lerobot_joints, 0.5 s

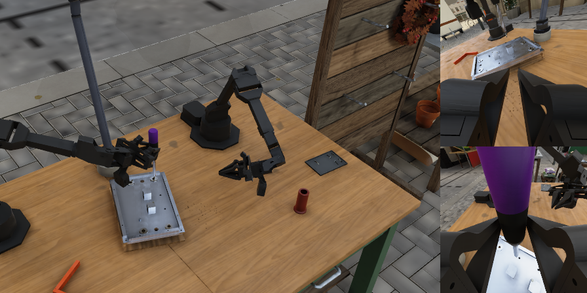R joints 53 8 98 76 44 88, 261 28 1022, -16 92 -36, 98 17 2, 31. L joints 11 28 92 62 101 33, 391 225 908, -56 -77 -31, -70 64 -31, 12. Camera 1455 -764 2194, -58 52 -63, 63 77 7
{"right_j1.pos": 53.1, "right_j2.pos": 7.8, "right_j3.pos": 97.9, "right_j4.pos": 75.6, "right_j5.pos": 44.4, "right_j6.pos": 87.9, "right_grip.pos": 47, "left_j1.pos": 11.2, "left_j2.pos": 28.5, "left_j3.pos": 92.1, "left_j4.pos": 61.5, "left_j5.pos": 100.9, "left_j6.pos": 33.4, "left_grip.pos": 18}

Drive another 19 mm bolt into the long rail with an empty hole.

{"right_j1.pos": 54.0, "right_j2.pos": -6.1, "right_j3.pos": 120.1, "right_j4.pos": 82.9, "right_j5.pos": 45.3, "right_j6.pos": 76.6, "right_grip.pos": 32, "left_j1.pos": 1.7, "left_j2.pos": 20.9, "left_j3.pos": 100.0, "left_j4.pos": 53.0, "left_j5.pos": 94.0, "left_j6.pos": 15.5, "left_grip.pos": 17}
